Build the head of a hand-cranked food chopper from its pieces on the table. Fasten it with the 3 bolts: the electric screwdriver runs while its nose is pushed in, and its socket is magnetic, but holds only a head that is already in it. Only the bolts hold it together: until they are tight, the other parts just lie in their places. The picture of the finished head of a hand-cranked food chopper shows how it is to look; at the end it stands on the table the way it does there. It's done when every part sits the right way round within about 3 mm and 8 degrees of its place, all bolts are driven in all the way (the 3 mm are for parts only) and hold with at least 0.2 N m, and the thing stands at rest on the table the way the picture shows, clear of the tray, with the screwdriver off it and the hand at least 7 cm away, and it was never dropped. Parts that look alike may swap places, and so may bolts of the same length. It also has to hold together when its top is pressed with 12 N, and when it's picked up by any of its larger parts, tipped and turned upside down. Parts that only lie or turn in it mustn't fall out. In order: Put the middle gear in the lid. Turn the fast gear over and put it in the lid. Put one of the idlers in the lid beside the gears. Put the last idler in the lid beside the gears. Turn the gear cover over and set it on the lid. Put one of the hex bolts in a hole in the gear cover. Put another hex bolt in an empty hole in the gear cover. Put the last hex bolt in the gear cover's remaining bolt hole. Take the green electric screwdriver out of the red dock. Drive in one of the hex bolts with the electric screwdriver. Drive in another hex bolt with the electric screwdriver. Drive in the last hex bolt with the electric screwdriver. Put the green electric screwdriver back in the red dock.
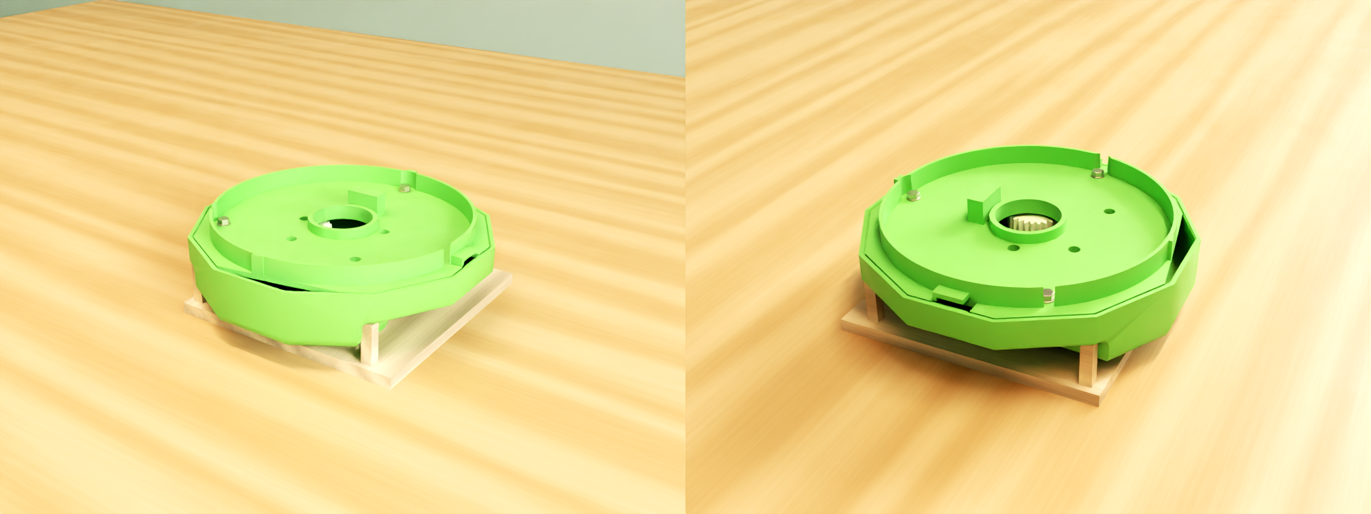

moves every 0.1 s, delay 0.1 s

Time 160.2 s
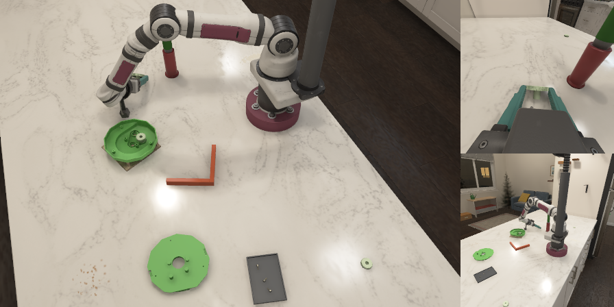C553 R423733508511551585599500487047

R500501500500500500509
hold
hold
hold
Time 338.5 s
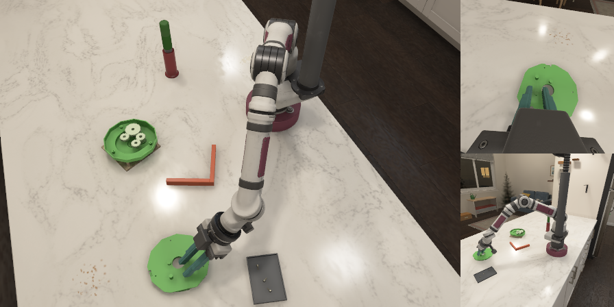C553 R472730337442579479462496592020

R501505500499500500480
hold
R500501500
hold
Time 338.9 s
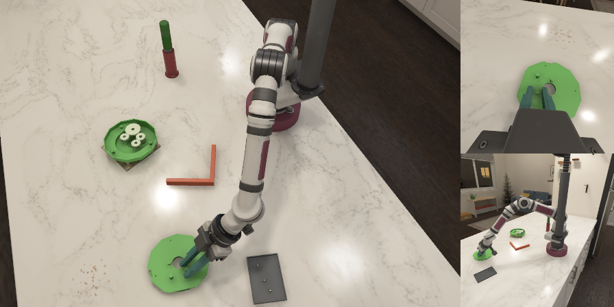C553 R473732337442578478462497592011

hold
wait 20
R500496500
R499488500
R495481504499501497500
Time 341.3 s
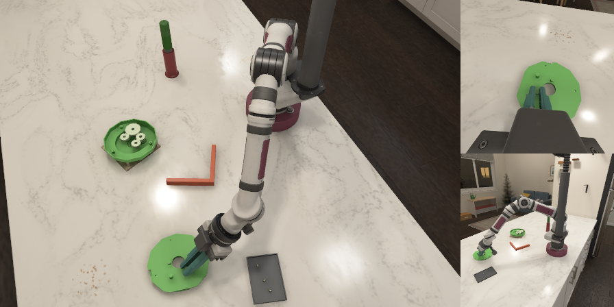C553 R473730337442579478462497592008

R488480512497503492500
R482483519495505488500
R480487522494505485500
R480490524493506484500
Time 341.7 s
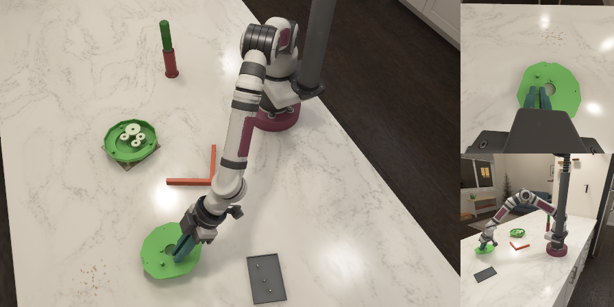C553 R467723343452584476466508594008

R481492524493506485500
R481492525494506485500
R482492525494506484500
R483493525493506484500
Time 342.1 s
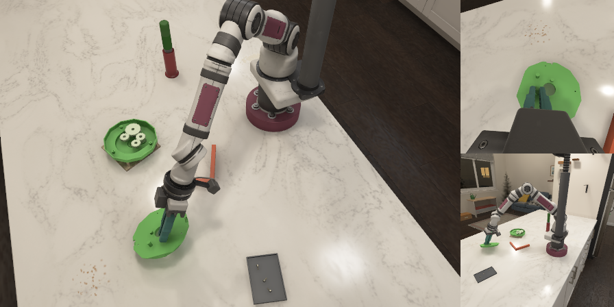C553 R459719354471591470478524595008

R484493525493506485500
R485493525493506485500
R487494525493506485500
R487494525492505485500
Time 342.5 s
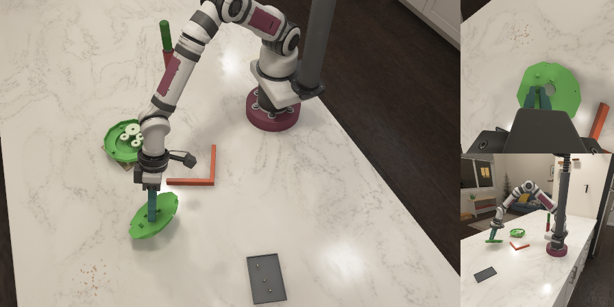C553 R452716365489592461495538592008

R488494525492505485500
R489494526493506485500
R490494526493506485500
R490495526493505485500
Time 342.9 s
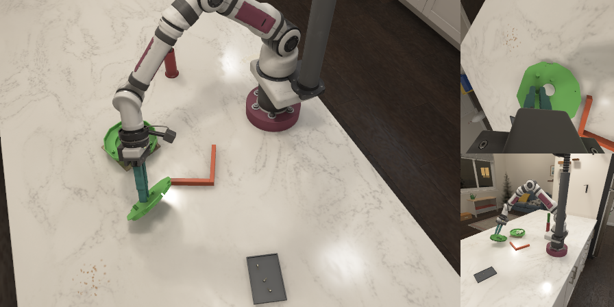C553 R447713377506587450513549586008

R491495526493505485500
R492496527492505485500
R492496527492505485500
R493496527492504484500
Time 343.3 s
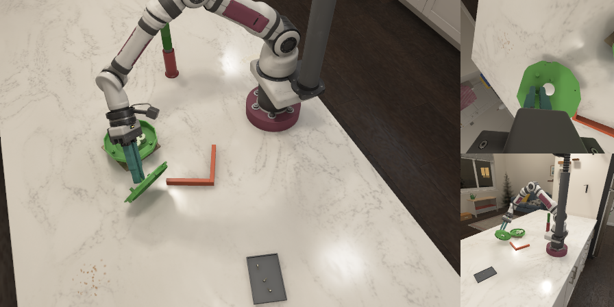C553 R443711388520577439531554578008

R494496527492504485500
R495497527492504485500
R496497527492504485500
R497497527491504485500
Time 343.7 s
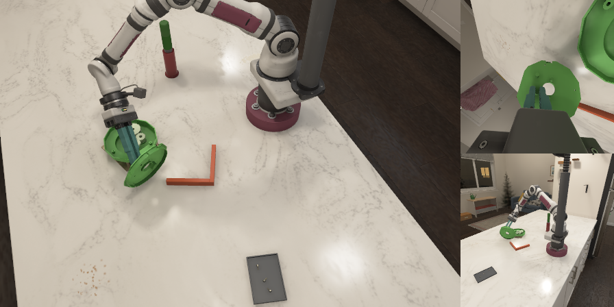C553 R441709400532562429548554569008

R497498528491504485500
R496500527491503486500
R495505526492502488500
R493509523494502491500
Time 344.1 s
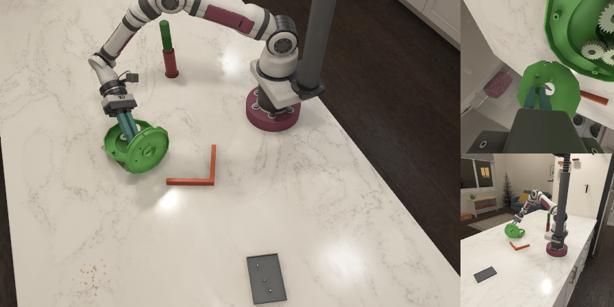C553 R439708412539544419563551559008

R491511516
R493510509
hold
R499501500
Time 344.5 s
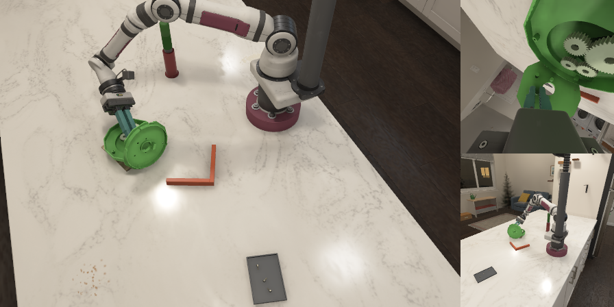C553 R436712419541539417567549556008

R499500500500500499500
hold
R500500500500500500500
hold
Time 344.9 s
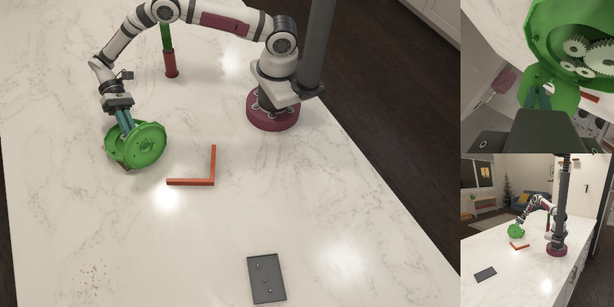C553 R436712419541538417567549556008

hold
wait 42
R499501501499499498500
R497502502499498497500
R497503502499498497500
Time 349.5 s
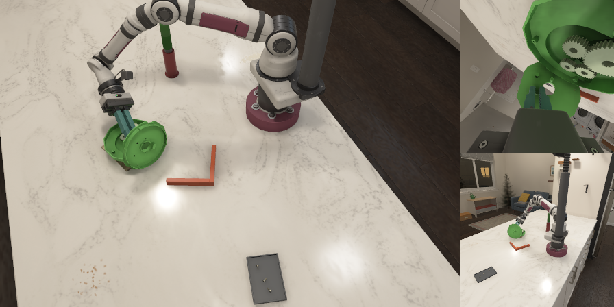C553 R436713419543537418567548556008

R498503502499499497500
hold
hold
hold
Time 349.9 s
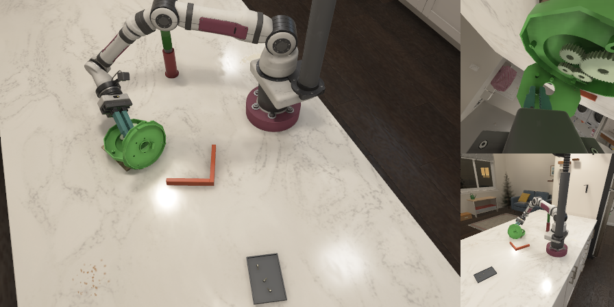C553 R435714420545535418568546557008

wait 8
R500501500
hold
hold
hold
hold
R500501500
hold
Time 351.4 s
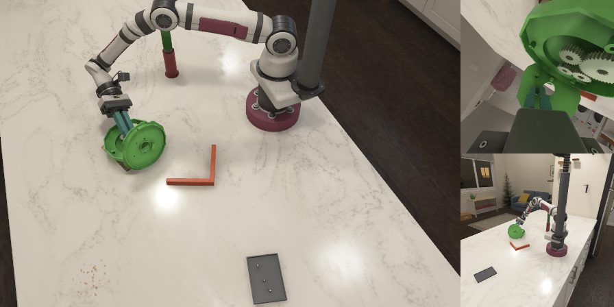C553 R435714420545535418568546557008

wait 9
R500500500500500500514
R500500500500500500512
hold
hold
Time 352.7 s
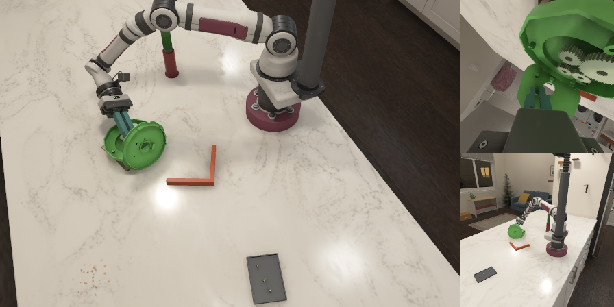C553 R435714420545535418568546557015

R499499501
R497498505
R496496509
R495496510
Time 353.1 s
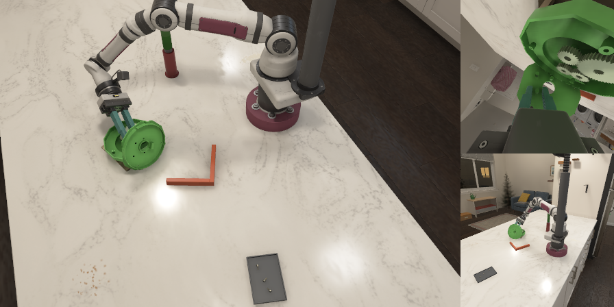C553 R434714421545535418568546557020

R495496509
R497498505
hold
hold
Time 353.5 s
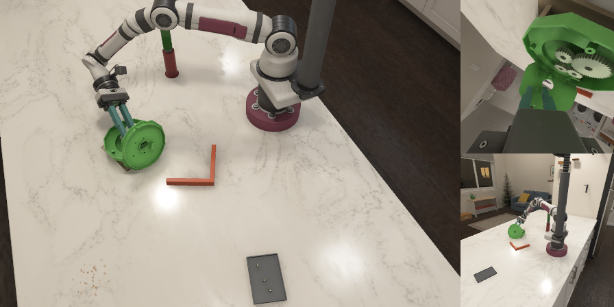C553 R433712424545535418568546557020

R500500500
hold
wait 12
R498493502
R494485505
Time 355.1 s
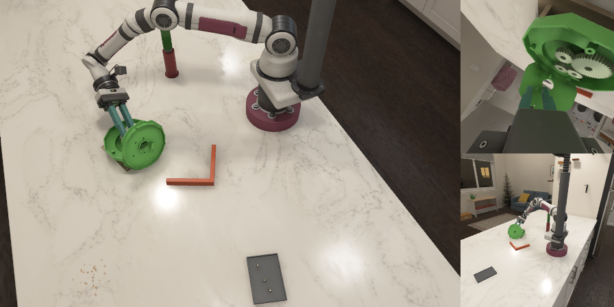C553 R433712424545535418568546557020

R492477508501499500500
R491471509502499501500
R496474505506498505500
R503481499511496508500
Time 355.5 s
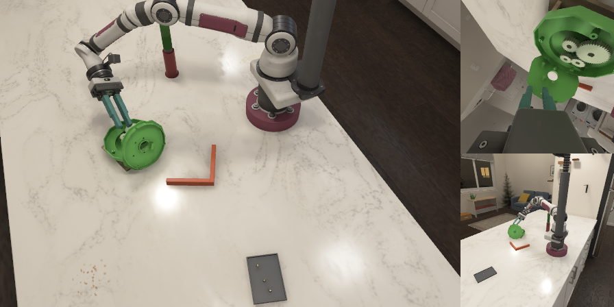C553 R429703427545537419567546558020

R506488496514495509500
R507492495514494510500
R507494495514494510500
R507495496514494510500
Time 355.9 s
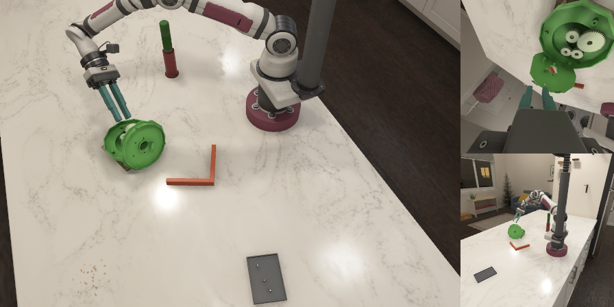C553 R431697426544557431557542571020

R507496497514494510500
R506497497514495510500
R506497497514495510500
R506497497514494510500
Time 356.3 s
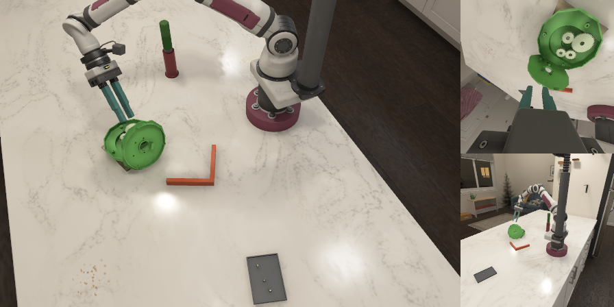C553 R434695425538577449545533583020

R506498497514494509500
R506499497514494509500
R506499497514494510500
R506499498514494510512
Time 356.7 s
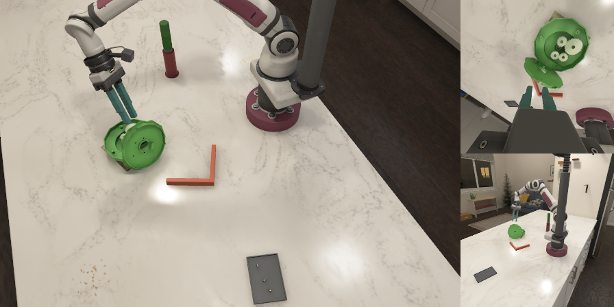C553 R437695423530591470533520592020

R506500498514494510500
R505500498514493510500
R505500498514493510500
R506501498514494510500
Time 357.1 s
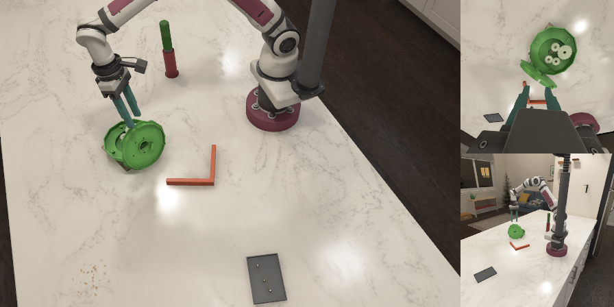C553 R439695423516598492522504597032

R506502498514494509500
R505502498514494509500
R505502499513494510500
R506502499513494510500
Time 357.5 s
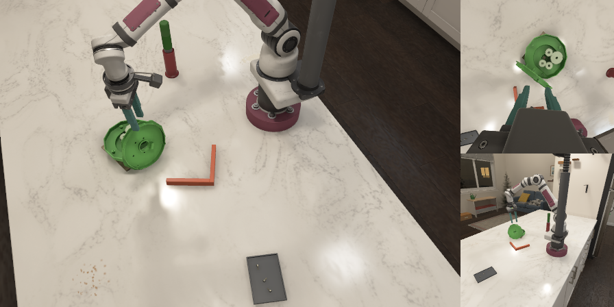C553 R442695422501599514513486598032

R505503498514494510500
R505504498514494510500
R505504498514494510500
R505504498514494510500
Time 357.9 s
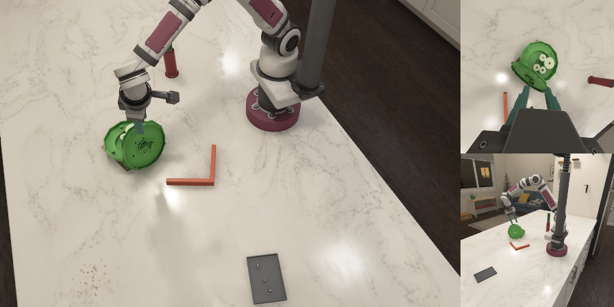C553 R444697421484593534508467594032

R505504498513494510500
R506505498513494510500
R506505498514494510500
R506506498514495510500
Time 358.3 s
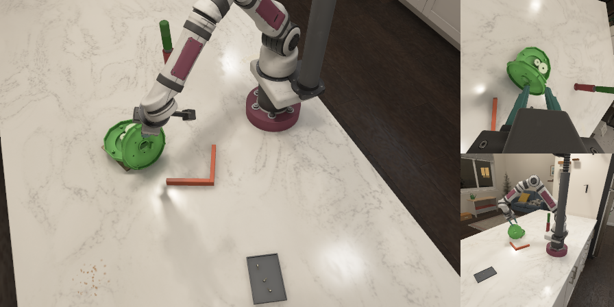C553 R446698420467580550506450586032

R505507498514495510500
R505507498514495510500
R506507498513495510500
R506508497513494510500
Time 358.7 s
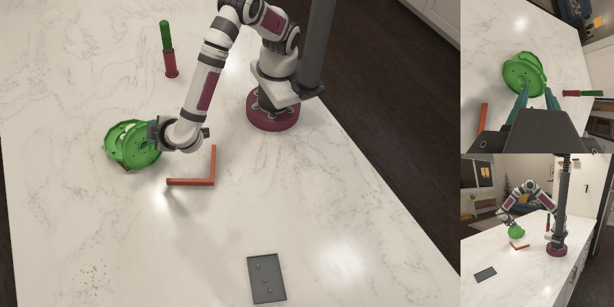C553 R448701419451561562509433574032

R506509497514495510500
R506510498514495511500
R506513497513495511500
R506517498513495510500
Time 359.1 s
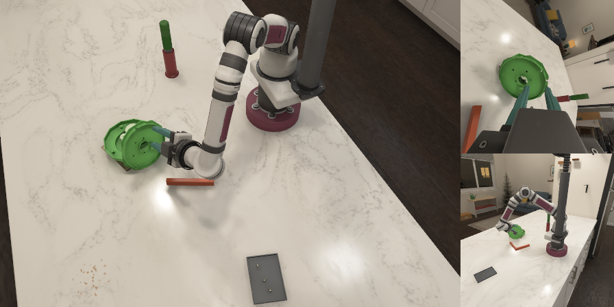C553 R451705418438539568516421559032

R501523502510497508500
R495528506506498505500
R493526508
R494520507
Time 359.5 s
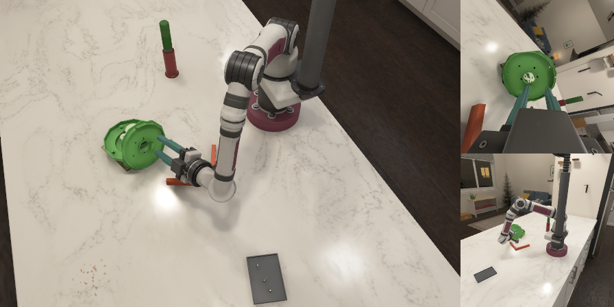C553 R451715419431520569523415548032

R496511504
hold
hold
hold
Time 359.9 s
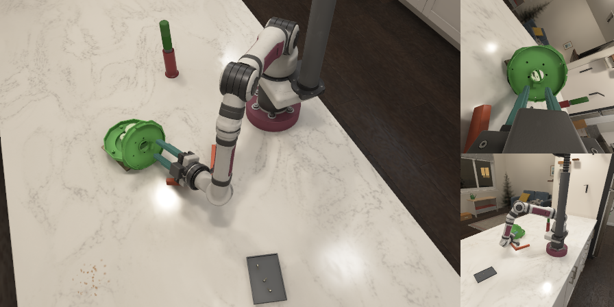C553 R449720421430520569523415547032

hold
hold
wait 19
R499501501
R496502504499500499500
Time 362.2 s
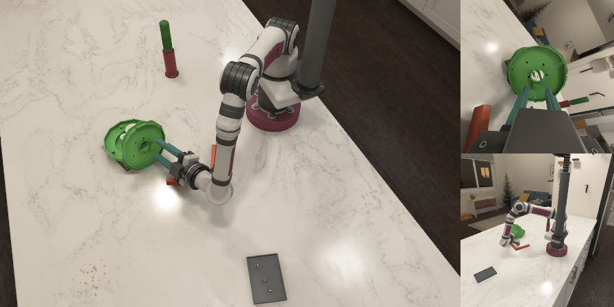C553 R449720421430520569523415548032

R493503507499499498500
R493503507499499498500
R494502507499500498500
R494502506
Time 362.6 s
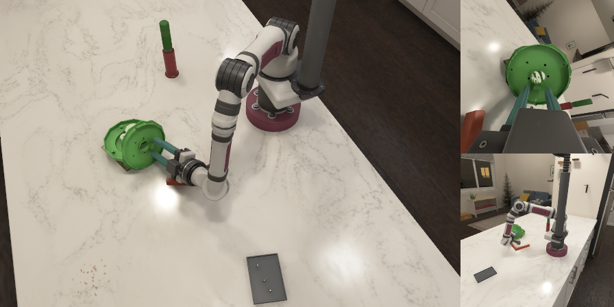C553 R447721424430523568520415549032

R495502504500500500468
R498501502
hold
hold
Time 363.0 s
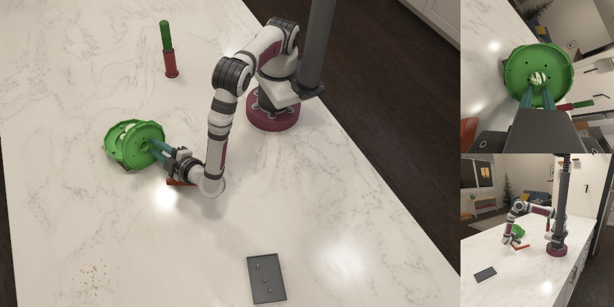C553 R445722425431523568520415549017

R500500500
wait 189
R502494498
R505486495
R506484494495501501500
R505485495488503504500
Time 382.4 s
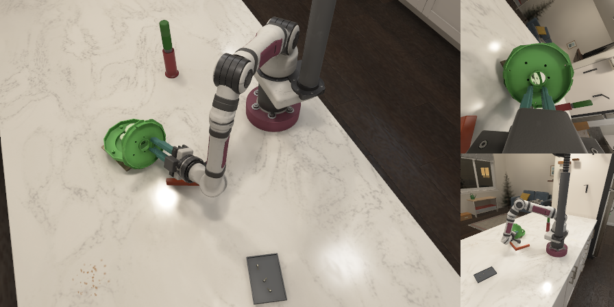C553 R446719424430523568520415549017

R503489497484505505500
R501494499483506505500
R500497500484506505500
R500498499484506505500
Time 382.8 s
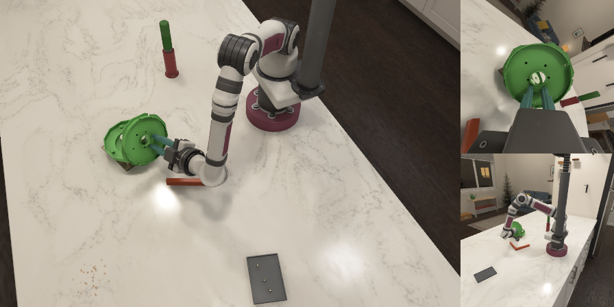C553 R448714423433534566528430565017

R499498500484507504500
R498499501484508504500
R497499501484508504500
R496498500484507504500
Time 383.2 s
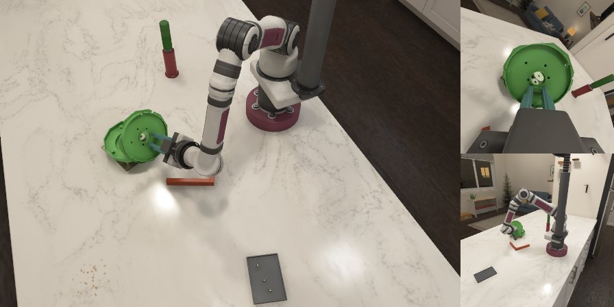C553 R447714423437545563540449576017

R495498501484508504500
R495499502484509504500
R493499503485509504500
R492498502485510503500
